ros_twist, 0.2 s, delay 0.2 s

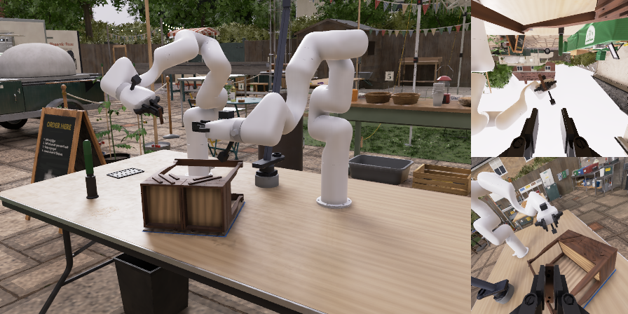R 410 -201 354, 0 95 -33, 92 -13 -38, 11. L 429 34 316, 0 -100 0, 100 0 0, 32. Camera 1466 958 544, -77 -59 -23, -60 80 -3

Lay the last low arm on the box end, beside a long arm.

right_twist: {linear: {x: 0.027, y: 0.231, z: 0.002}, angular: {x: 0.45, y: -0.56, z: 0.10}}
right_gripper: {position: 0.000}
left_twist: {linear: {x: 0.000, y: 0.000, z: 0.000}, angular: {x: 0.00, y: 0.00, z: 0.00}}
left_gripper: {position: 0.032}
